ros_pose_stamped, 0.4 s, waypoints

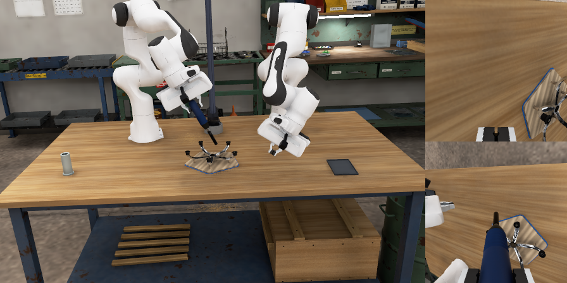R 587 -67 1071, -1 44 -90, 0 -90 -44, 31. L 564 238 864, 0 -54 -84, -14 -84 53, 3. Camera 2078 5 1493, -93 -1 -36, 1 100 -4
right_pose: {position: {x: 0.5865, y: -0.0674, z: 1.0708}, orientation: {x: -0.974, y: -0.002, z: 0.004, w: 0.227}}
right_gripper: {position: 0.0308}
left_pose: {position: {x: 0.5640, y: 0.2380, z: 0.8635}, orientation: {x: 0.958, y: -0.067, z: 0.019, w: 0.278}}
left_gripper: {position: 0.0027}

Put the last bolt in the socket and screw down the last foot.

right_pose: {position: {x: 0.5867, y: -0.0675, z: 1.0716}, orientation: {x: -0.974, y: -0.002, z: 0.003, w: 0.226}}
right_gripper: {position: 0.0001}
left_pose: {position: {x: 0.5687, y: 0.1991, z: 0.8712}, orientation: {x: 0.939, y: 0.137, z: -0.047, w: 0.312}}
left_gripper: {position: 0.0000}
